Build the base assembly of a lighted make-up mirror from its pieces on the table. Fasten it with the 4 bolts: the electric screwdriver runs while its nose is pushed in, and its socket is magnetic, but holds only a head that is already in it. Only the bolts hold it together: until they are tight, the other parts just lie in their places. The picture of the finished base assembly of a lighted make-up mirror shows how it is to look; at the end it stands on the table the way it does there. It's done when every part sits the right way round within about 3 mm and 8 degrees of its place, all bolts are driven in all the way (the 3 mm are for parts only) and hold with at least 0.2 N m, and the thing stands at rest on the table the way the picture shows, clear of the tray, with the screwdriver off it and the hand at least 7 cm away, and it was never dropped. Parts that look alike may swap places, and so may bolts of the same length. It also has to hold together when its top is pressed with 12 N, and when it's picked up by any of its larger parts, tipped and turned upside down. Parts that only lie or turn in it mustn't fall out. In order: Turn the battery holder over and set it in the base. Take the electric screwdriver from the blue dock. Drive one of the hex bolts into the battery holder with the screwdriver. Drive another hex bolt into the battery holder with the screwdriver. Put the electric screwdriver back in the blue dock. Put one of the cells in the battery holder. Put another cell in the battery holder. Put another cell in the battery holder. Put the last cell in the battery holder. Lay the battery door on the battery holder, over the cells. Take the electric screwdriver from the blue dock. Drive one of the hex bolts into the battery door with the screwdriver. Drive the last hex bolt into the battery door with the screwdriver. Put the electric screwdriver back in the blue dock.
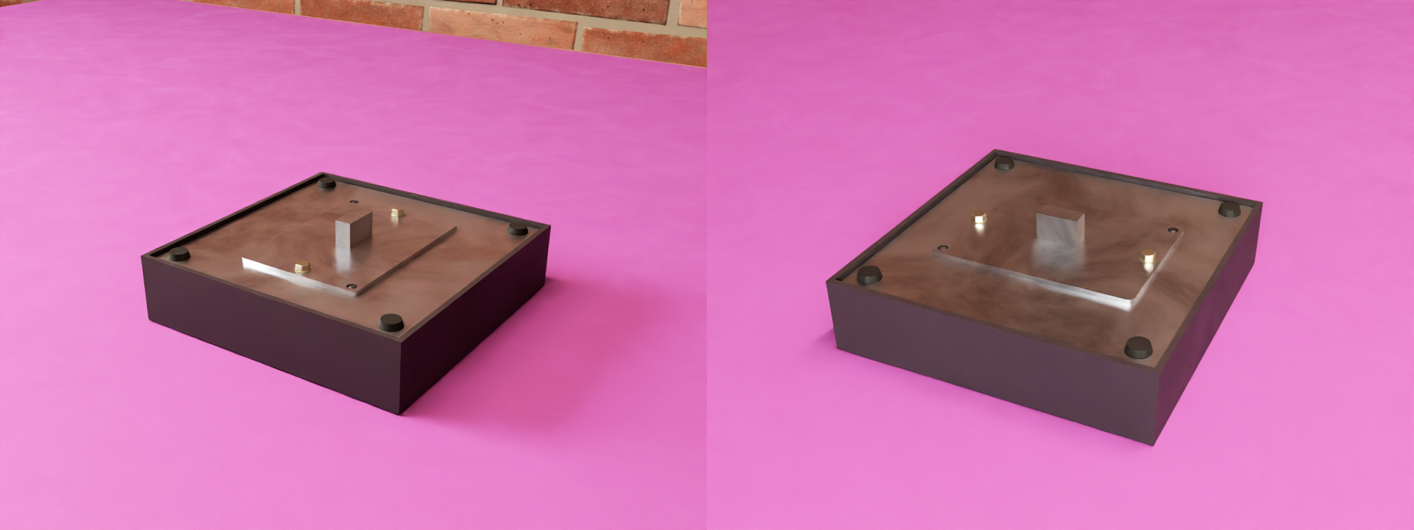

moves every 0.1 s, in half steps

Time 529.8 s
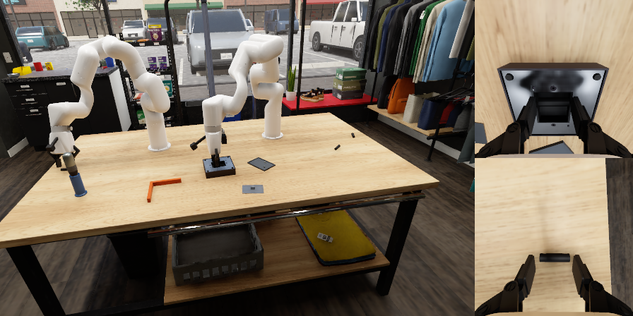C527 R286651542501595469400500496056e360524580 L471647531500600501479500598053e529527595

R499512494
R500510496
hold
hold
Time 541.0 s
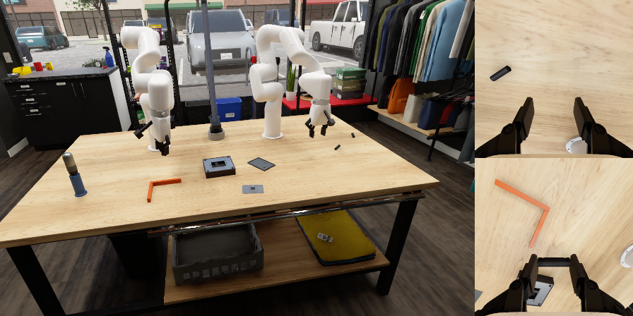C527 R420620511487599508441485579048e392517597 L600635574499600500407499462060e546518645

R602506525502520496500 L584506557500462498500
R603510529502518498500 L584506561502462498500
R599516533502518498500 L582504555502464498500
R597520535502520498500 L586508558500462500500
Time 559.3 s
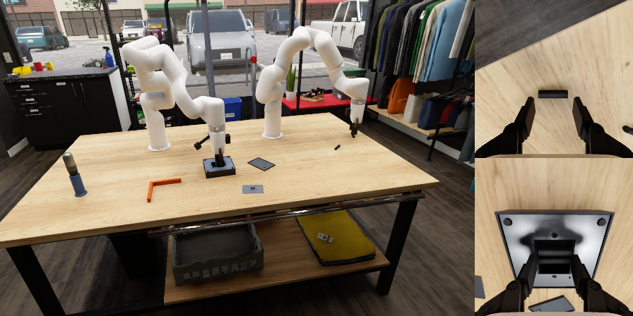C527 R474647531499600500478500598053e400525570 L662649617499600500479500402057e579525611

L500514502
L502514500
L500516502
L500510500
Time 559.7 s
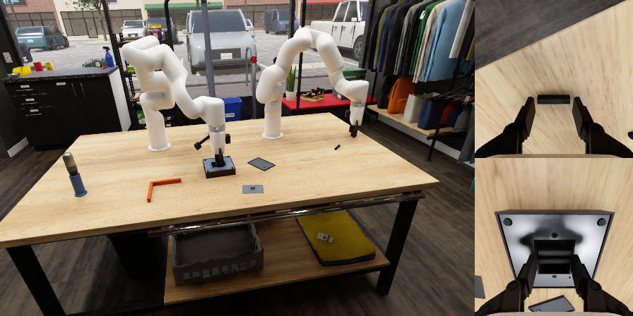C527 R474647531499600500478500598053e400525570 L662652617499600500479500402057e581527610

hold
L500502500
hold
hold
L500498500500500500488
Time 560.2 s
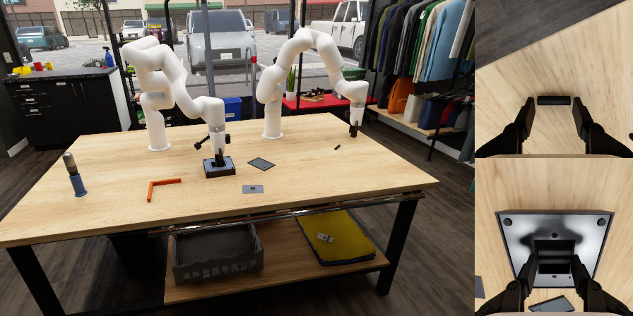C527 R474647531499600500478500598053e400525570 L662653617499600500479500402057e581527610

hold
hold
hold
hold
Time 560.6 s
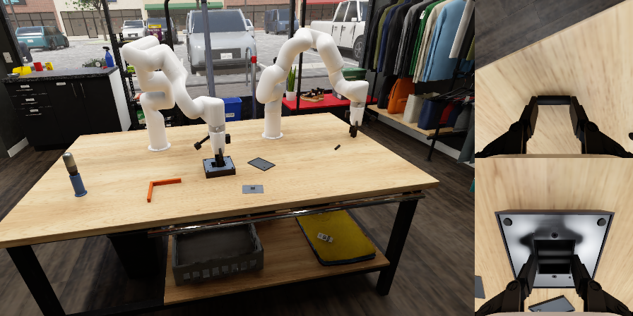C527 R474647531499600500478500598053e400525570 L662653617499600500479500402048e581527610

hold
L500500500500500500496
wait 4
L500494500
L500476500
L500462500
L500462500
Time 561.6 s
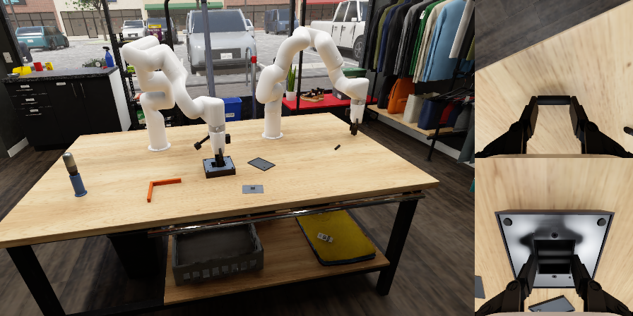C527 R474647531499600500478500598053e400525570 L662648617499600500479500402048e578525611

L500470500
hold
L500496500
hold
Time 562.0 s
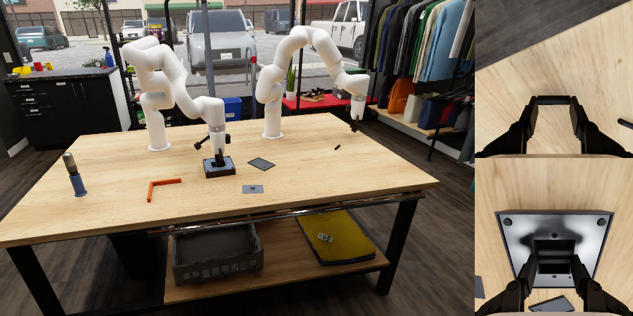C527 R474647531499600500478500598053e400525570 L662644617499600500479500402048e576524613

hold
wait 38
R500494500 L496496496
R500476502 L490486485500498500500
R500456502 L479474472498496500500
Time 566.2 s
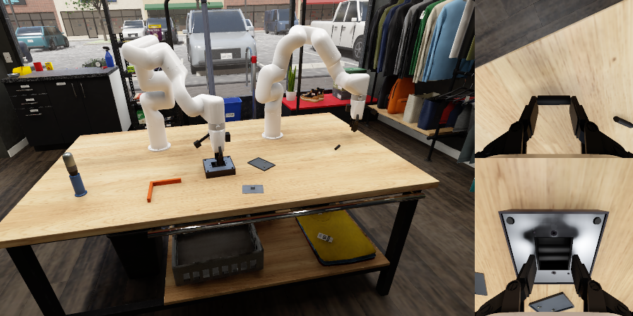C527 R474644531499600500478500598053e399524572 L660642615499600500480500402048e574523614

R494438497500494500500 L465464454498496500500
R481430492500486500500 L452464438500496500500
R464420484500474500500 L444470423500496502500
R443422484502468500500 L440482423498494502500
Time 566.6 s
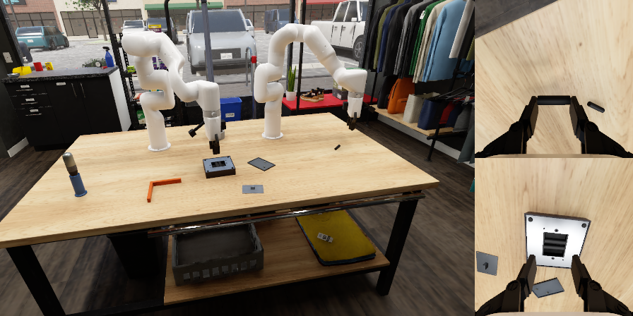C527 R469628529499600500465500594053e396519585 L650635601499600499484499401048e564519621

R426428478500466500500 L437486417496494502500
R416442477500464500500 L438490419498494502500
R407452472502464502500 L436494421498496502500
R405458471502466502508 L436494421498496500500
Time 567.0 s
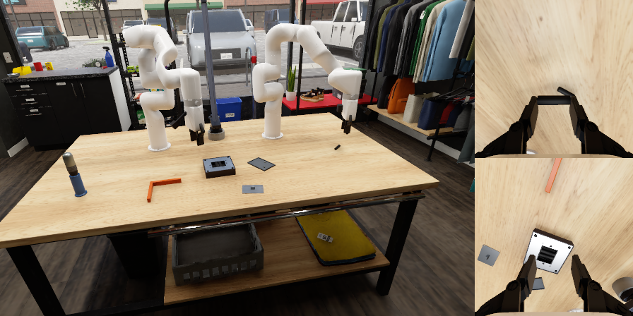C527 R450616523499600499441500581053e394517604 L636633583499600497488497401048e558517626

R402464473502466500500 L432494418498494500500
R398468475500466500517 L427494416498494500500
R396472475500466502500 L422498423498496502500
R396474473500464502500 L421498427496496502500
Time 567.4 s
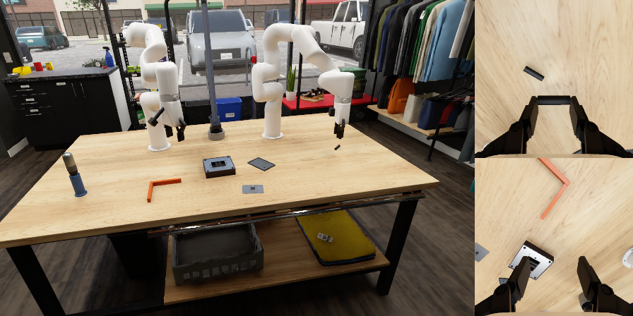C527 R428609518499600499422500563070e392518613 L620632565499600496492496400048e554517629

R397482471502466500500 L423500433498494502500
R399486469500466500500 L423498435498494500500
R399486471500466502500 L418500441498496500500
R398486475500466502500 L413502446496496500500
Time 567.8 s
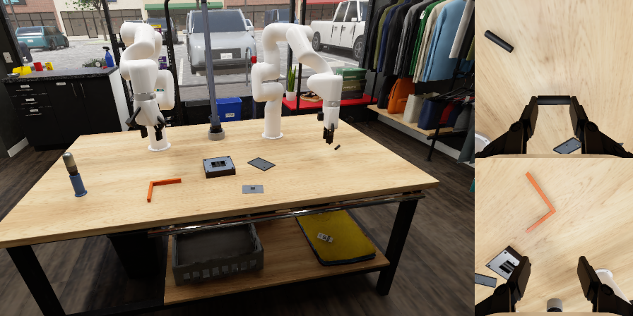C527 R405605511499600499408499540070e390518614 L603633552500600495496495400048e552517629

R398488475500466500500 L411500448496494502500
R399490471500466500500 L411502450498494502500
R399490467500466502500 L408500454498496500500
R395490464500466502500 L406498456498496500500
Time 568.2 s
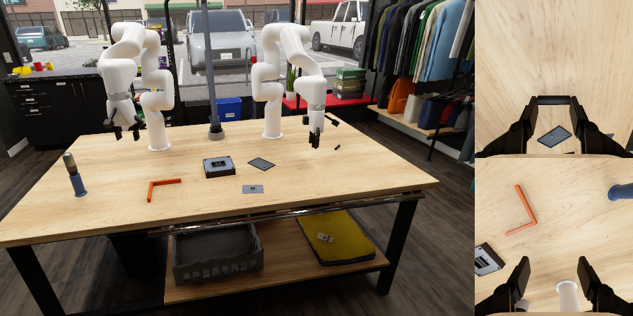C527 R383603504499600499401499515070e388517609 L583632541500600493500493400048e550516629

R393494464500466500500 L406498456496494500500
R395498466500466500500 L406502460498494502500
R395496468500464502500 L401502467498496502500
R397492469500464502500 L402500475498496502500
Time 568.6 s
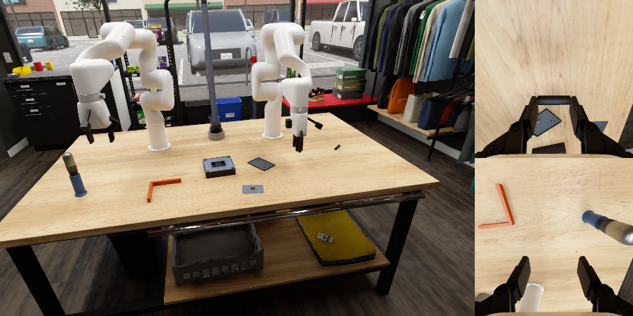C527 R360602497499600500401499488070e384516600 L562633533500600491504491401048e549516627

R391494468500466500500 L399502481498494500500
R391502470500468500500 L399502483498494500500
R404510473498468500500 L399502485498496502500
R416518477500470500500 L393504488498496502500
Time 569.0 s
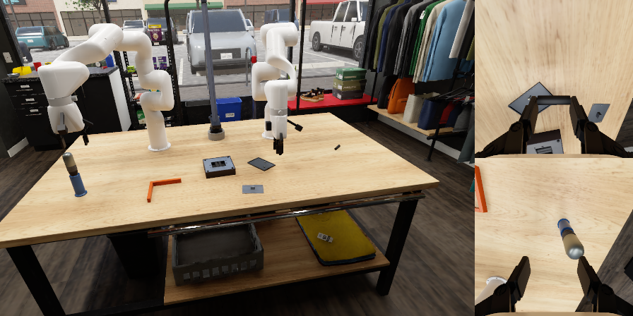C527 R337603491500600500407500464070e380518587 L539633529501599490508490401048e546517624

R439516483500478500500 L396502493496494500500
R463512488498486502500 L396504497496494500500
R481506494498494502500 L400502497
L401502501498496500500
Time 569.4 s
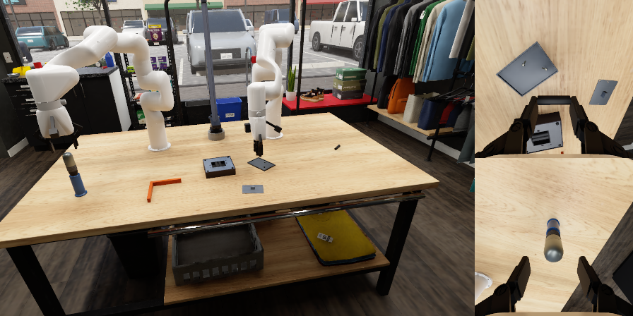C527 R330605488500600499411499455070e377519582 L517634528502599487512487402048e544517620

L401502507498494500500
L398506511498494500500
L394506511498496502500
L396510513498496500500
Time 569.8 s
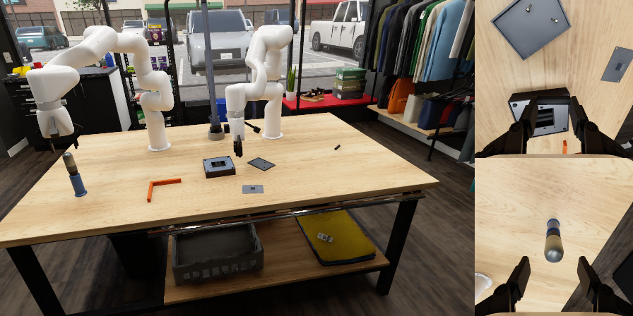C527 R330605488499600499411499455070e377519582 L494635530502599486516486402048e541518614

L410518510498494500500
L422524512
L441524510498498500500
L463516506498498500500
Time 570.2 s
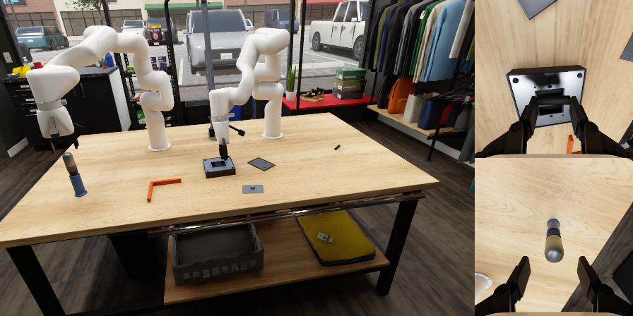C527 R330605488499600499411499455070e377519582 L479640532504599485519484403048e537521605

L483508504500498502500
hold
hold
hold
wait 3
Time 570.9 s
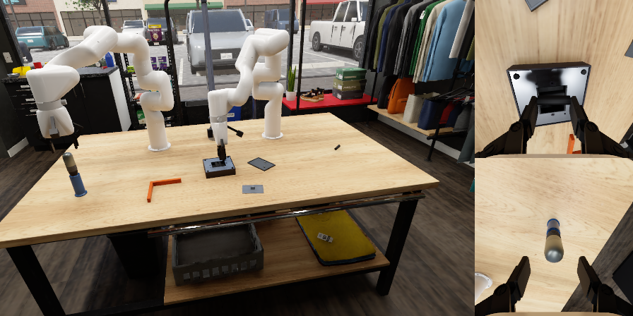C527 R330605488499600499411499455070e377519582 L478640532503599485520485403048e536522604

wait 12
L498502500
L498512498
L498520496500498500500
L500514498
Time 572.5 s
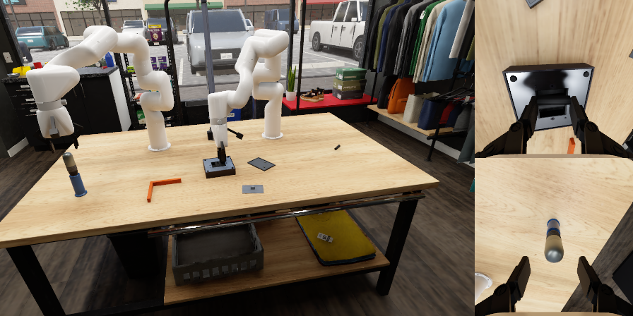C527 R330605488499600499411499455070e377519582 L478643532503599485521485403048e535522602

hold
L500500500
hold
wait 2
L500504500
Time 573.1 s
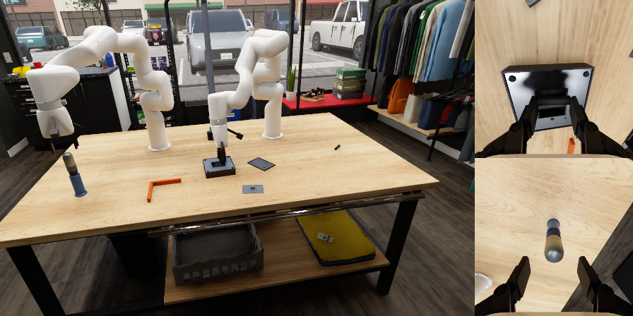C527 R330605488499600499411499455070e377519582 L477643532503599485521484403048e535523602

L502510502
L502512504
L500508504
L500504502504500500500
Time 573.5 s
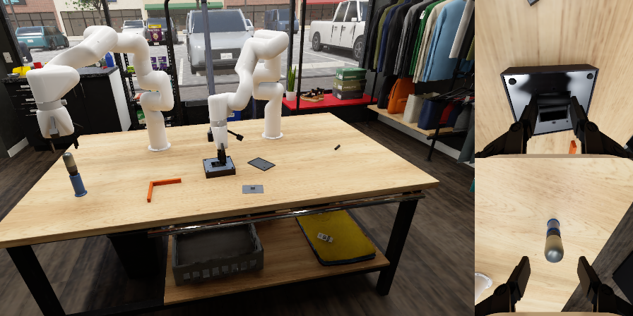C527 R330605488499600499411499455070e377519582 L478645532503599485521485403048e535523601

L502504500510500501500
L500504498516500504500
L498506496520500504500
L500508498516500504500
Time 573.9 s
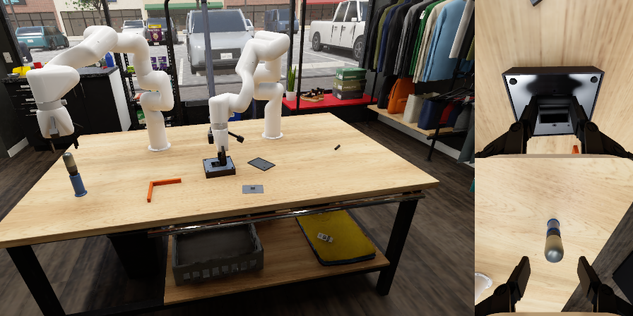C527 R330605488499600499411499455070e377519582 L478646532500600497521497402048e536524597

L500508498510500503500
L500510498
L500512498
L500500500
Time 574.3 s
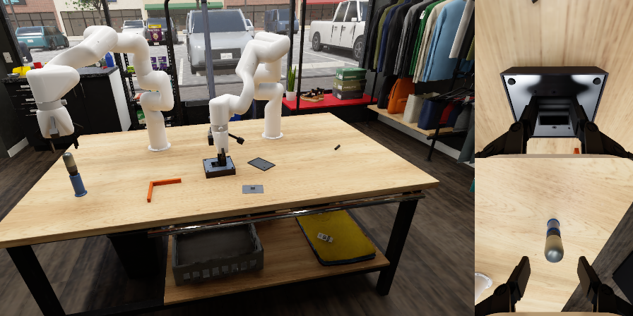C527 R330605488499600499411499455070e377519582 L477647532500600500521500402048e536526595

hold
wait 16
L500500500500500500514
L500500500500500498505
hold
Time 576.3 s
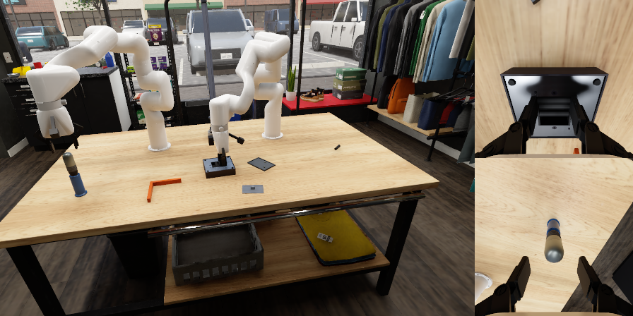C527 R330605488499600499411499455070e377519582 L478647532500600500521500402053e536526595

L500500500500500500500
hold
hold
hold
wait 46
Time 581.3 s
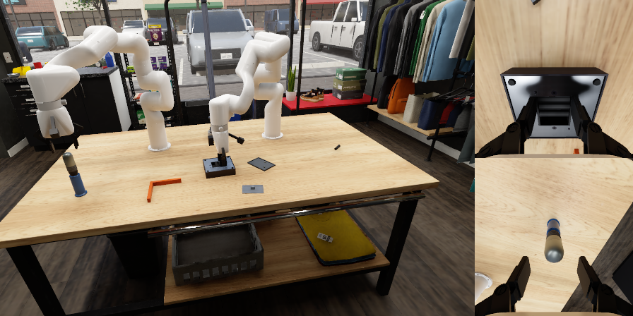C527 R330605488499600499411499455070e377519582 L478647532500600500521500402053e536526595

L500486500
L502468500
L512454501500502500500
L529452507500504500500
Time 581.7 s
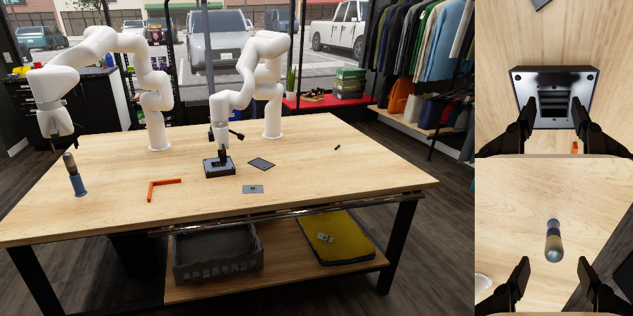C527 R330605488499600499411499455070e377519582 L479641532500600500520500402053e537523599

L553456512500510500500
L577464516502516500500
L596478521502518500500
L600490523500520500500
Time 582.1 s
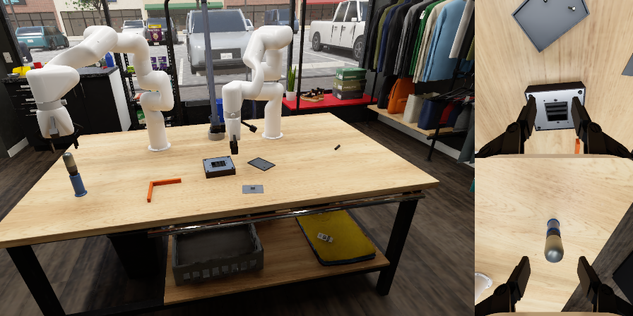C527 R330605488499600499411499455070e377519582 L495634536500600500510500400053e541518614

L602498523500518500500
L606502526502518500503
L604504527502518500500
L600502523500518498506
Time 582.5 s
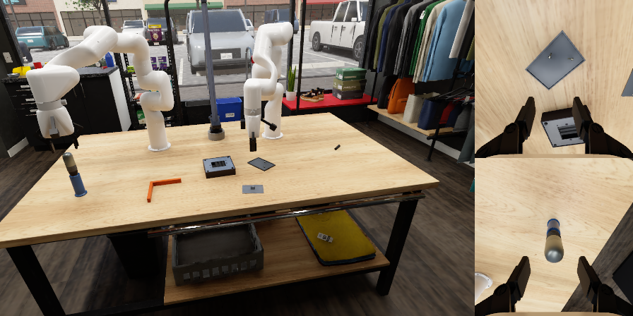C527 R330605488499600499411499455070e377519582 L517634541499600500496500400056e543517627

L598502523500520498500
L600502525500518500500
L599502529500518500500
L599500529500518498500
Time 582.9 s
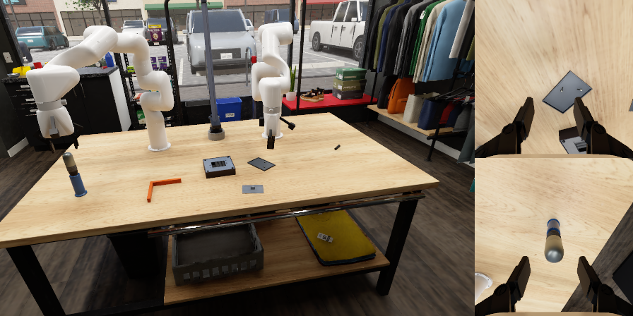C527 R330605488499600499411499455070e377519582 L539634547499600500481500402060e544517637

L601502533500518498500
L599506537500518500500
L600510543500518500500
L596512545500520498500
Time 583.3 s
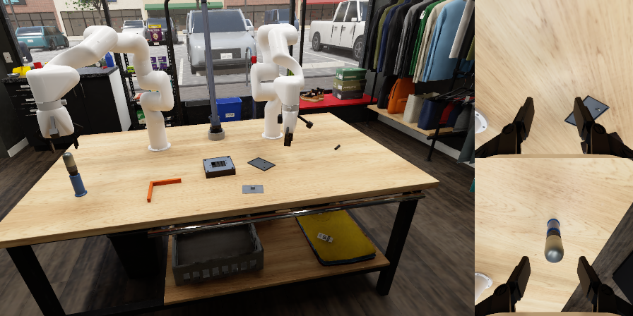C527 R330605488499600499411499455070e377519582 L561635556499600500468500405060e545518644

L591512548500520498500
L591510552500518498500
L591508554500518498500
L592508558502518498500
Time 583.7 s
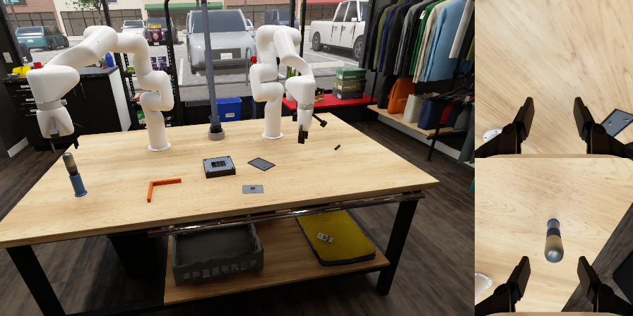C527 R330605488499600499411499455070e377519582 L580638567499600500454499411060e544519647

L592512558502518498500
L588516556500518498500
L583522553500518498500
L571528550500516498500
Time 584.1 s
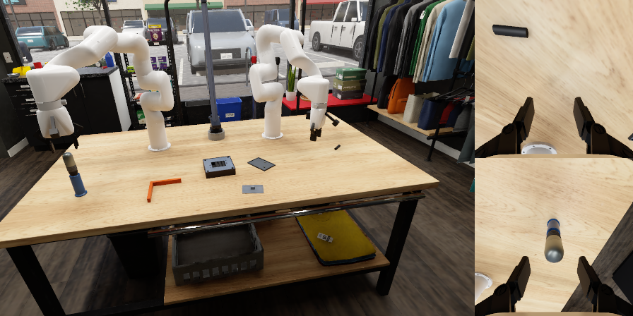C527 R330605488499600499411499455070e377519582 L600641580499600500442500419060e546518645

L552528542500512498500
L537522530500510498500
L521512514
hold
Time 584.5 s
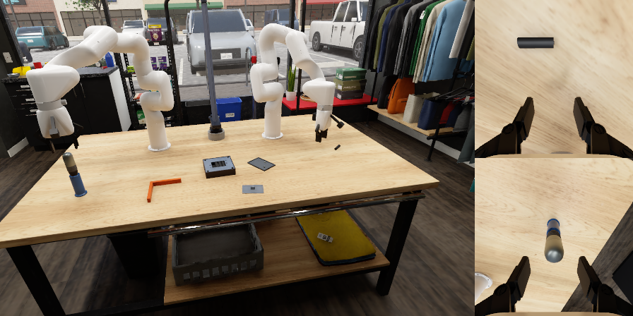C527 R330605488499600499411499455070e377519582 L608646587499600500436500423060e549517640

hold
hold
hold
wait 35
L500500500500500500503
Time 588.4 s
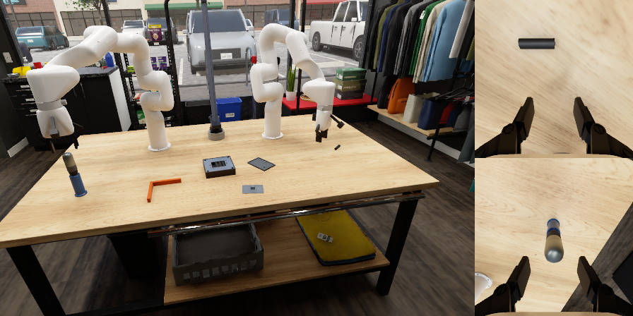C527 R330605488499600499411499455070e377519582 L608646587500600500436500423060e549517639

L513500495500500500503
L527502489500500500497
L542504480
L553508478
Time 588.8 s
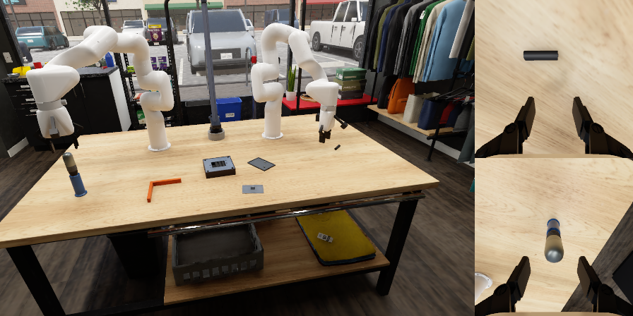C527 R330605488499600499411499455070e377519582 L613647584500600500436500423057e553517633

L557506476
L553506478
L540508482
L527510489
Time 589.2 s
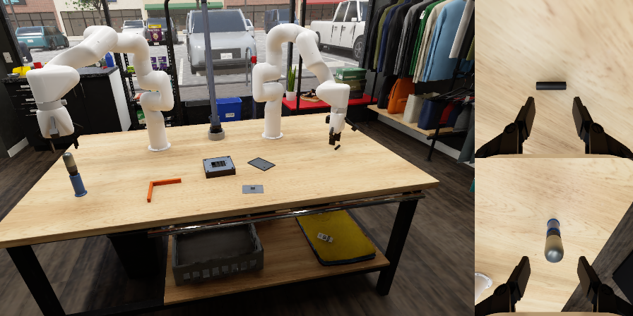C527 R330605488499600499411499455070e377519582 L624648580499600500436500423057e559518621

L517512494
L506512497
L502514498
L502516498
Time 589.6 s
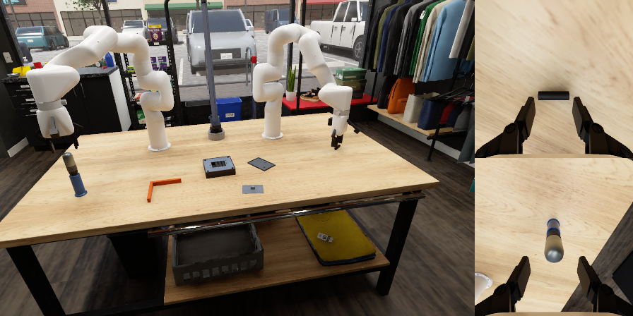C527 R330605488499600499411499455070e377519582 L626651579499600500436500423057e561519616

L500512498
hold
hold
hold
hold
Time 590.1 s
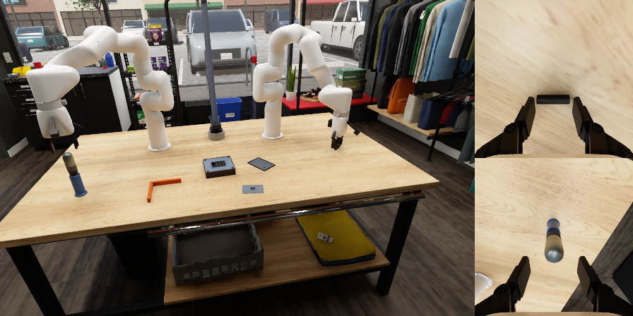C527 R330605488499600499411499455070e377519582 L626652578500600500436500423057e562519614

L502500500500500500488
hold
hold
hold
